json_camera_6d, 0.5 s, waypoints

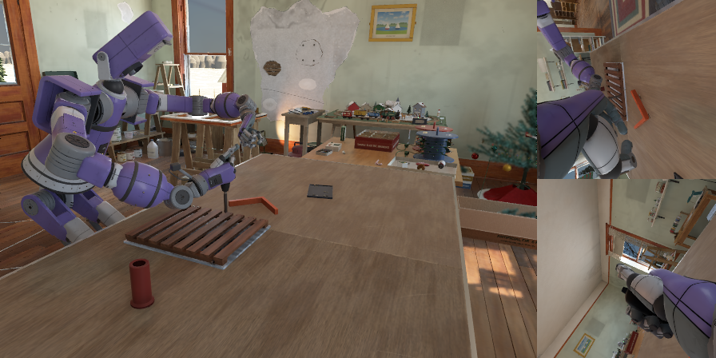R -128 -75 1183, 14 -57 81, 98 -4 -20, 0, tips 66 95 79, 21 34 77, 6 29 64, -11 28 60. L -40 -133 1492, 66 70 -27, 66 -38 65, 3, tips 17 -34 107, 18 -60 108, 6 -44 74, -10 -40 66. Base. Camera 1237, 2 -96 -29
{"right": {"position": [-0.128, -0.075, 1.183], "rotation": [-0.145, -0.820, -0.554, 0.979, -0.038, -0.200], "gripper": 0.000, "thumb": [0.066, 0.095, 0.079], "index": [0.021, 0.034, 0.077], "middle": [0.006, 0.029, 0.064], "ring": [-0.011, 0.028, 0.060]}, "left": {"position": [-0.040, -0.133, 1.492], "rotation": [-0.354, 0.604, 0.714, 0.661, -0.378, 0.648], "gripper": 0.003, "thumb": [0.017, -0.034, 0.107], "index": [0.018, -0.060, 0.108], "middle": [0.006, -0.044, 0.074], "ring": [-0.010, -0.040, 0.066]}, "base": [0.000, 0.000, 0.000]}

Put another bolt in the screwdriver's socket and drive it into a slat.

{"right": {"position": [-0.128, -0.068, 1.184], "rotation": [-0.140, -0.817, -0.560, 0.979, -0.030, -0.200], "gripper": 0.000, "thumb": [0.064, 0.096, 0.079], "index": [0.021, 0.034, 0.073], "middle": [0.005, 0.031, 0.061], "ring": [-0.011, 0.029, 0.059]}, "left": {"position": [-0.039, -0.133, 1.492], "rotation": [-0.356, 0.600, 0.716, 0.669, -0.371, 0.644], "gripper": 0.003, "thumb": [0.017, -0.034, 0.107], "index": [0.018, -0.059, 0.108], "middle": [0.006, -0.044, 0.074], "ring": [-0.010, -0.040, 0.065]}, "base": [0.000, 0.000, 0.000]}
